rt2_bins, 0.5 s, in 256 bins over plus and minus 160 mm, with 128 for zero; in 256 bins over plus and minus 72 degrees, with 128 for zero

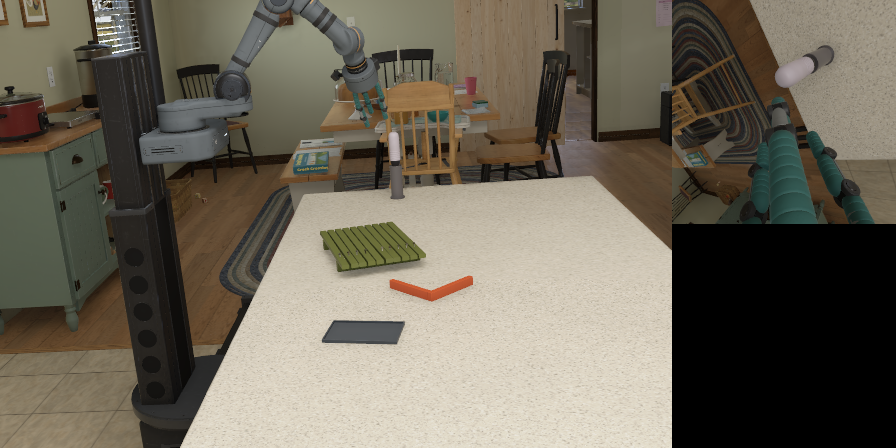R 609 244 275, 17 54 -83, 31 -83 -47, 56. Base. Camera 720 -2260 631, -10 96 -27, 99 8 -8

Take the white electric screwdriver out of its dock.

0 159 136 118 87 136 153 143 128 128 128
